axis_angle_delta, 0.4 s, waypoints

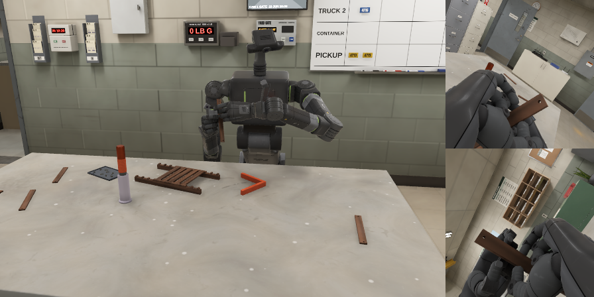R 531 -111 267, 48 80 35, 79 -57 22, 7, tips 17 31 106, 18 62 108, 6 45 63, -10 43 56, -22 42 51. L 511 -130 288, -48 -83 -27, -80 55 -24, 16, tips 17 -25 106, 17 -68 107, 6 -43 67, -10 -42 59, -22 -40 53. Base. Camera 1991 135 618, -94 -16 -31, -16 99 -1

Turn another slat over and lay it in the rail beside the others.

right position: -0.1 -0.1 -0.1; gripper: 0.0; thumb: 0.0 0.3 -0.2; index: 0.1 -0.6 -0.3; middle: 0.0 0.0 0.0; ring: 0.0 0.0 0.0; little: 0.1 -0.1 0.1
left position: 0.3 0.5 0.2; gripper: 1.8; thumb: 0.0 0.1 0.0; index: 0.0 -0.2 0.0; middle: 0.0 0.0 0.7; ring: 0.0 0.0 0.6; little: 0.1 0.1 0.5
base: 0.0 0.0 0.0
